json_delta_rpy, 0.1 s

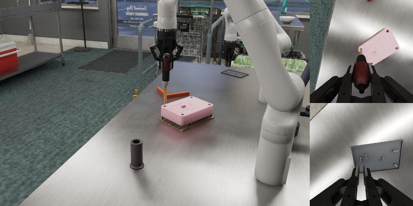R 308 -744 66, -1 1 -100, -83 56 1, 10. L 486 59 251, 1 -2 -100, -92 -39 0, 29. Camera 152 1186 579, 29 -87 -39, -95 -32 0

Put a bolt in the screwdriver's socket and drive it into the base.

{"right": {"position": {"x": -0.2, "y": -0.8, "z": -0.1}}, "left": {"grip": 0.00}}
